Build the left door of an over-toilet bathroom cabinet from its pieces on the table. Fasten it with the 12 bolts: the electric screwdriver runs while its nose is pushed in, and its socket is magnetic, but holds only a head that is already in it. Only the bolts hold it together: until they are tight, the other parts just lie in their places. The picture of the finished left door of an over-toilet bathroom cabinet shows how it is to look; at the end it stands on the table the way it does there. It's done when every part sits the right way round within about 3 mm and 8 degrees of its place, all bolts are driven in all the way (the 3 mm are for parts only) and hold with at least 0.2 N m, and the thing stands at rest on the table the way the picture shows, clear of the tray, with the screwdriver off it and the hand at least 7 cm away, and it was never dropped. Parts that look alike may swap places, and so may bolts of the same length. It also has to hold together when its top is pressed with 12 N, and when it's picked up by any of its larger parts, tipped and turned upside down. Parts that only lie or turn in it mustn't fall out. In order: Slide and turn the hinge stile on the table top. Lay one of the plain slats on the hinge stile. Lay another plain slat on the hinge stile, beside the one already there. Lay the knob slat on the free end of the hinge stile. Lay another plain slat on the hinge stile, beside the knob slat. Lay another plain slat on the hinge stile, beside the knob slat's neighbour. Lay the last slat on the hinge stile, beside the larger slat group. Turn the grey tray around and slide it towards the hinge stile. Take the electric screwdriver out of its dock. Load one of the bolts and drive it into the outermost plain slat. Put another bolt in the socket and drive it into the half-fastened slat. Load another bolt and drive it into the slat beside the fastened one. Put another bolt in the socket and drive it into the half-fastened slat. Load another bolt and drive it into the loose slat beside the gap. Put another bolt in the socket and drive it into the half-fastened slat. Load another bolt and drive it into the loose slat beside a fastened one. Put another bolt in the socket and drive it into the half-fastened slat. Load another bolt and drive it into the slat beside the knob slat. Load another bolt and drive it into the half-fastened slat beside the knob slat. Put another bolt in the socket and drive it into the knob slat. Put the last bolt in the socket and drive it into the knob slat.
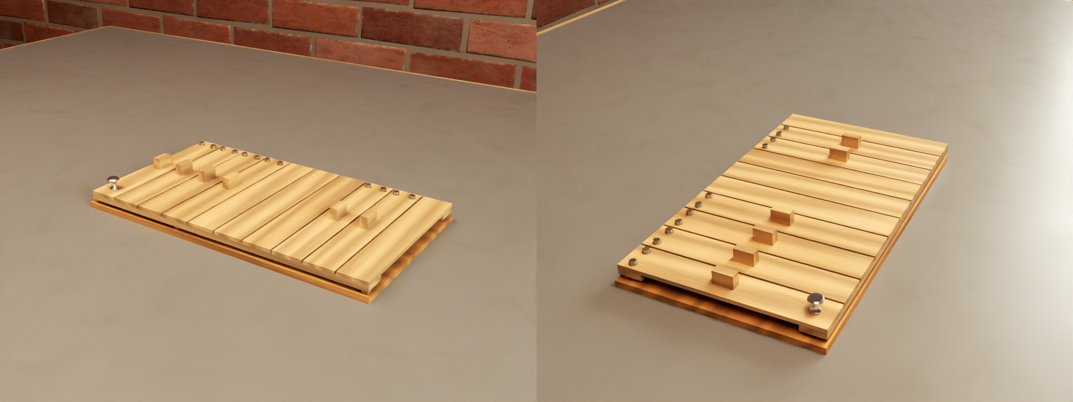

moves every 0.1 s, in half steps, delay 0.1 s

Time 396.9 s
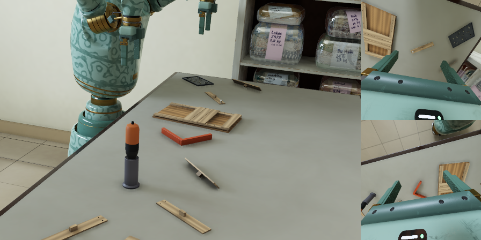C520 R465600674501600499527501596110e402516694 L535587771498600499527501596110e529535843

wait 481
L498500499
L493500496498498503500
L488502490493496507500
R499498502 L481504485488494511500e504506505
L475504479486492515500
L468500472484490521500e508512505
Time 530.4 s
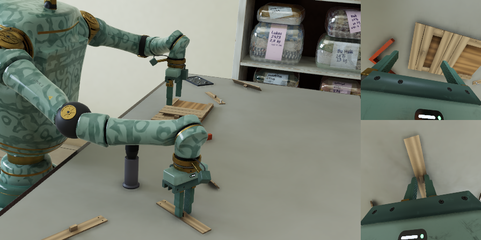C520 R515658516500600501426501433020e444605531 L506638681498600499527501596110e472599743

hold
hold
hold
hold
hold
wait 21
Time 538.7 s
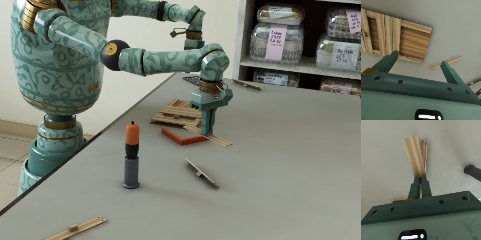C520 R531626577500600500425500433007e462577599 L523622742498600499527502596110e487569805

hold
hold
hold
hold
hold
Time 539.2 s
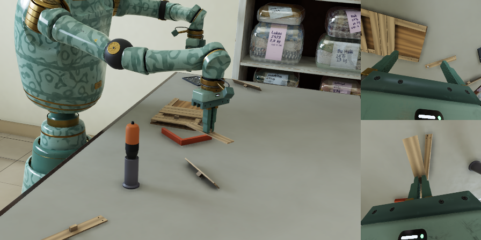C520 R532626581500600501425501434007e463577603 L524622746498600499527501596110e489569809

L500500500
hold
hold
hold
hold
hold
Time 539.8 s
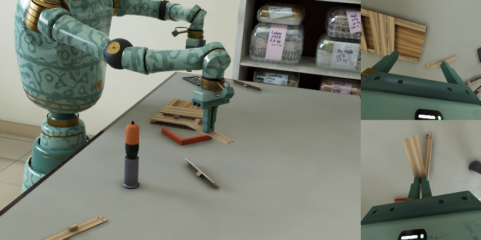C520 R532626581500600501425501433007e463577603 L524622746498600499527501596110e489570809

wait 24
R498500503500502500500
R497500512500508500500
R496502521500514500500
R494504532500522500500
R493506541500528500500
R490508548500532500500
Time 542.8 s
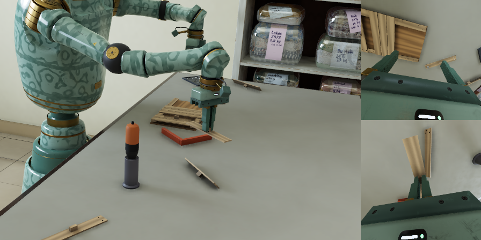C520 R532627586501600500417501444007e461584603 L524622746498600499527501596110e489570809

R488508552502534501500
R486508555502536501500
R486506558502538501500
R484506557500538500500
R485506552500538500500
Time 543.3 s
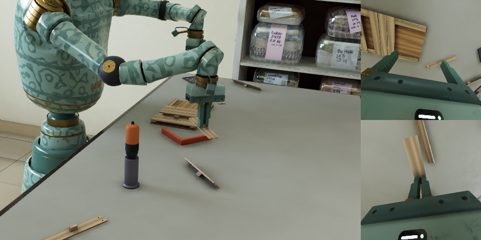C520 R529629599501600500404501471007e458592606 L524622746498600499527501596110e489570809

R488508552502538501500
R489506553502538501500
R490504556502536501500e495504497
R489504557500536500500
R488504554502538501500e498492489
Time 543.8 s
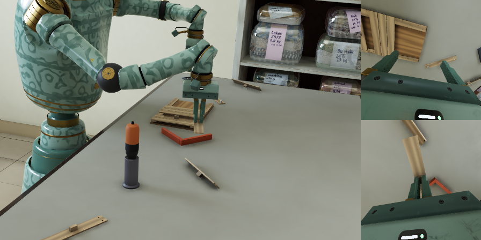C520 R526631613501600500400501505007e456597608 L524622746498600499527501596110e489570809

R487506556502538501500
R487508553502538501500
R486510558502538501500
R488506559500538500500
R488504559500538500500
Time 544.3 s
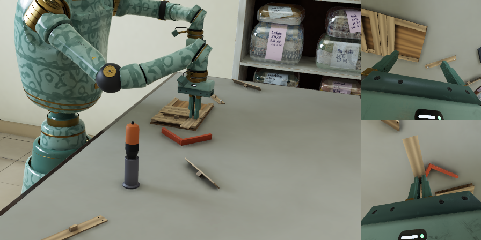C520 R523633630501600500410501543007e456598608 L524622746498600499527501596110e489569809

R489504557500538500500
R492506557500536500500
R490508556500536500500
R489508553500538500500
R488506554503538499500
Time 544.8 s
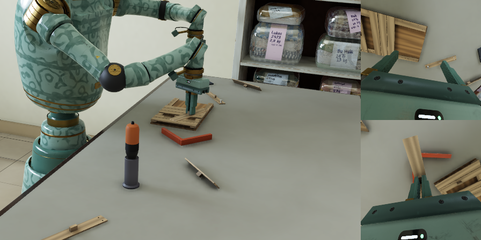C520 R520635645501600499430502571007e458598613 L524622746498600499527501596110e489569809

R487506556503538499500
R486506558500538500500
R488506559500536500500e508506532
R489508557500536500500
R490510556500538500500
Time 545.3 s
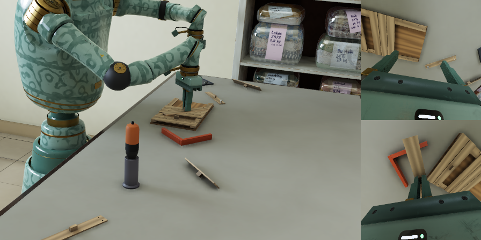C520 R517637661501600499458501591007e461599620 L524622746498600499527501596110e489569809

R488508554500538500500
R488506552503536499500
R488506552501536498500
R488506554500538500500
R490506556500538500500
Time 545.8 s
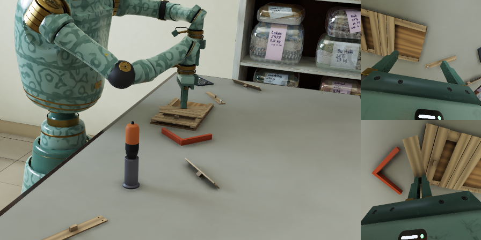C520 R514640675501600499492501600007e463599628 L524622746498600499527501596110e489569809

R492506557500536500500
R489506553501536498500e504506538
R489514546501532498500
R490532534502522501500
R495546523500514500500
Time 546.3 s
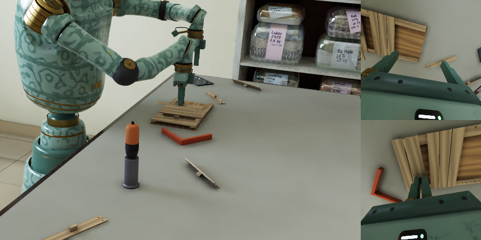C520 R512642688501600499522501597007e464599636 L524622746498600499527501596110e489570809

R499546509
R499536502
R500518500
hold
hold
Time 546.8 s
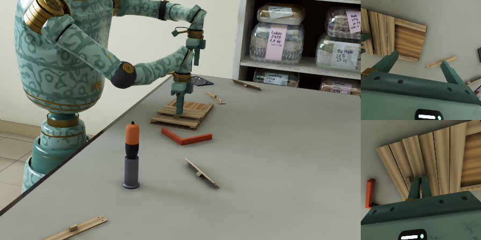C520 R512652691500600499528501596007e462603639 L524622746498600499527501596110e489570809

R498498499
hold
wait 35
R500500500
R498506499
R498512499
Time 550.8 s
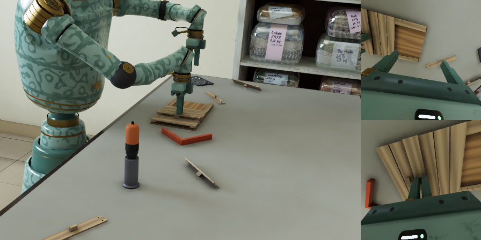C520 R512652691500600499528501596007e462603639 L524622746498600499527501596110e489570809

R498512499
R498508499
R498506499
R498508499
R499506502501498498500
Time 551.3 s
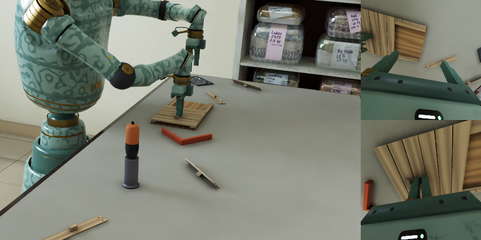C520 R512655690500600499528501596007e461604639 L524622746498600499527501596110e489570809

R499504502501496498500
R500504500500498500500
R500504500500502500500
R498504499500504500500
hold
hold
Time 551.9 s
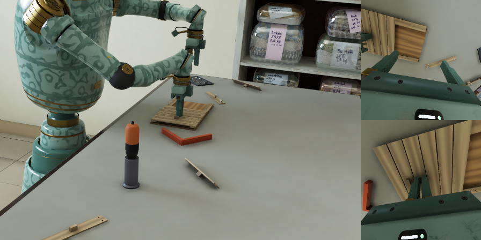C520 R512655690500600499528501596007e461604639 L524622746498600499527501596110e489570809

R497504501500500500500
R498502499
hold
R499500497
hold
hold
R498500499500500500500
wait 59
R498500499500500500515 L500500500500498500460
R498502499500500500511 L503502507500494500460
L507504512500488500460
L512504518500480500460
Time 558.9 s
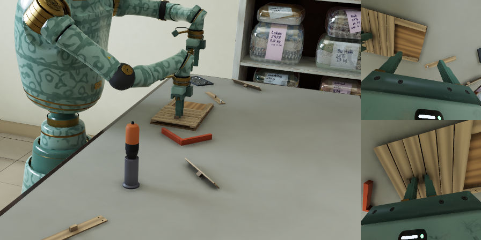C520 R512655690500600500528500596018e461604639 L524622747498600499524501597068e488570809

R499496502 L516506520500474500460
R498484503 L520510525500468500486
R497466501 L522514529500464500500
R500452493500496500500 L524516530500464500500
R503448485500488500506 L522516531501464498500
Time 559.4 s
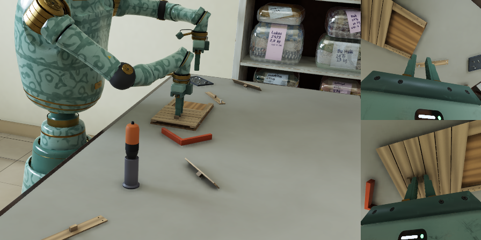C520 R511650690501600499528500596018e462602637 L530625753498600498497502600024e487570811

R507464471499478502500 L520516532501462498500
R507484459499468502500 L519516534500462500500
R509496453500464500500 L518514531500462500500
R509498453500462500500 L516514530501462498500
R509500453500462500500 L518514531501462498500
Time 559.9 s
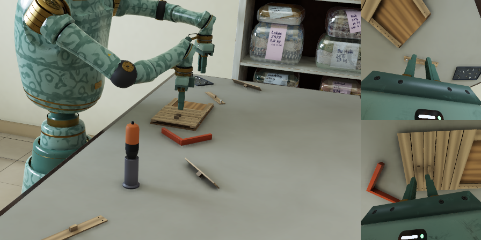C520 R514644681501600499502501600024e462601630 L535630761498600498462501593024e485570813

R509498453500462500500 L520514532500462500500
R510500452500462500500 L521512533498462499500
R511500450500462500500e491504480 L522512531500462500500
R511500450500464500500 L521512530500462500500
R508500451500464500500 L522512529501464498500
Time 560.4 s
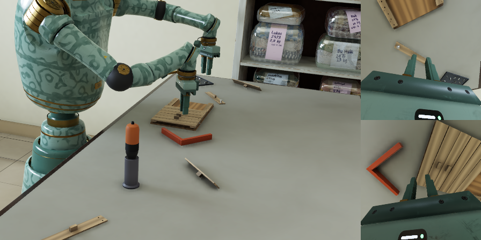C520 R516644668501600500467500594024e460601623 L541634769499600497432501573024e484570813

R508498451498462499500 L522512531501462498500
R511496454498462499500 L521514530500462500500
R512498456500462500500 L520512532500462500500
R512500453500462500500 L521510530501462498500
R511500450500462500500 L522510529501464498500
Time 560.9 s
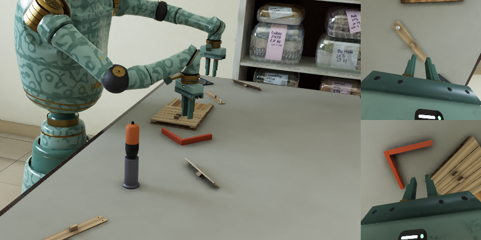C520 R519644656501600500439501579024e459601618 L547637777499600497412501548024e485571813

R510502452500464500500 L521514526501464498500
R512502453498464499500 L522516529500462500500
R511500454498462499500 L520516532500462500500
R510498456500462500500 L519516534501462498500
R508498458500462500500 L520516535501462498500
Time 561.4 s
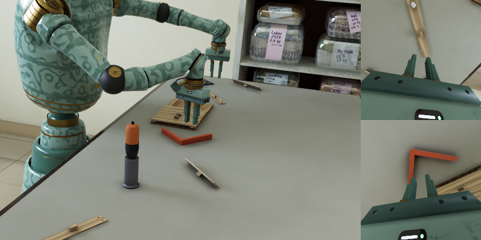C520 R522644642501600500414501551024e457600612 L554641786500600498401500511024e487573810

R511498454500462500500 L521514533500464500500
R511498450500462500500 L521512530500464500500
R512498448498462499500 L520510525501468498500
R512500448499462497500 L518506524501472498500
R510498452501464498500 L513504520501478498500
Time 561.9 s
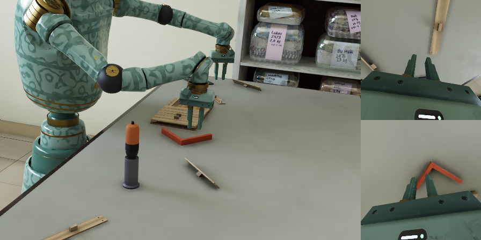C520 R526644629501600500401501517024e456598608 L559645794501600498402500479024e490574806

R509498453500464500500 L509504515501482498500
R509498453500462500500
R510500452500462500500
R510500452498462499500 L497498501500500500500
R509500453498464499500
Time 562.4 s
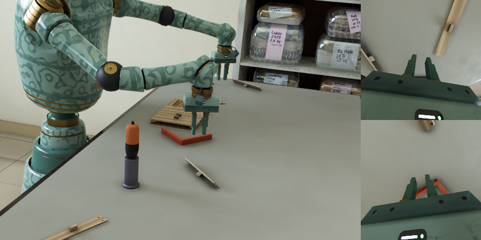C520 R528644616500600501402501483024e457595606 L561646796502600499405501469024e491575805

R508500458498466499500
R506500466501472498500 L500500500
R503500473501478498500
R503498481500484500500
R502498489498490499500
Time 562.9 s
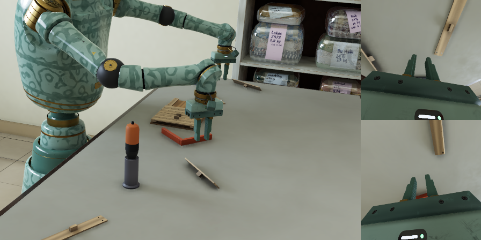C520 R530645607501600502409501459024e457593604 L561646796501600499405501469024e491575805

hold
R497500501500500500500
hold
hold
B500498500
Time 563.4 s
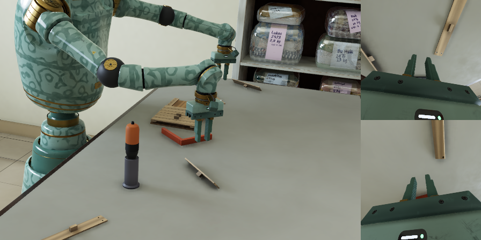C520 R530644606501600501411501455024e457592604 L561646796501600499405501469024e491575805

B500488501
B500474501
B500460502
B500453502
B500453502
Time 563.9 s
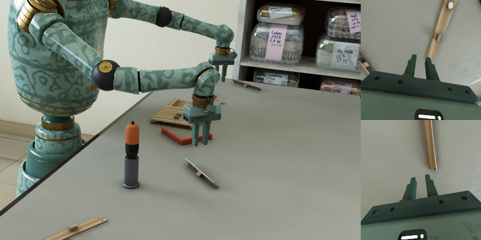C520 R527644592501600501411501454024e454592590 L557646782501600499405501468024e486575790

B500461502
B500474502
B500489501
hold
hold
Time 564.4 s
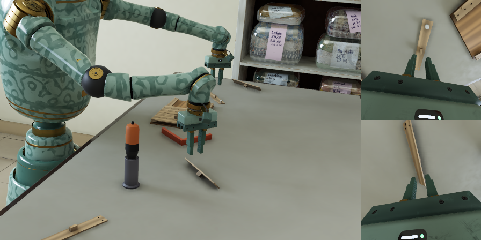C520 R524644582501600501411501454024e451592579 L553646772502600499405501468024e482575780

hold
hold
hold
hold
hold
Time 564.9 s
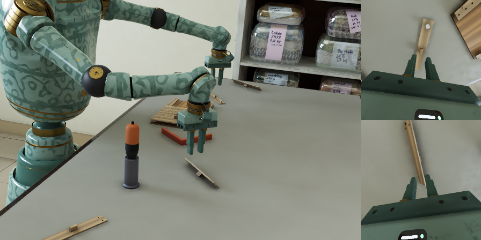C520 R524644581501600501411501454024e451592579 L553646772501600499405501468024e482575780

hold
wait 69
R500500500500500500503 L498502499500500500496
R498510499 L498514499
R498518499 L498530499
R498514499 L497544501
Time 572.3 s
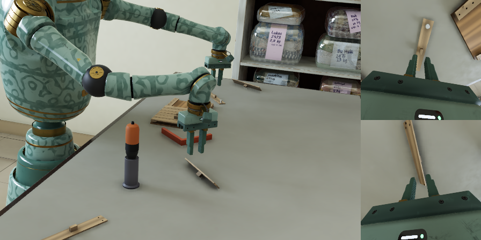C520 R524645581501600501411501454027e451592579 L553647772501600499405501468020e483575779

L499550502
L498546499
L498532499
L499518497
L500508500
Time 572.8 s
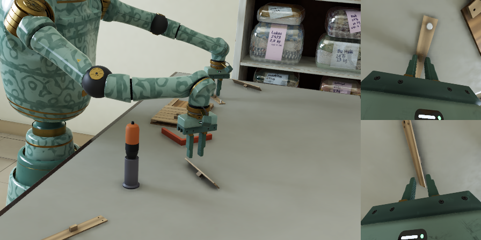C520 R524647581501600501411501454027e451593580 L553660772501600499405501468020e484581775

L500502500
hold
L500498500498500499480
hold
hold
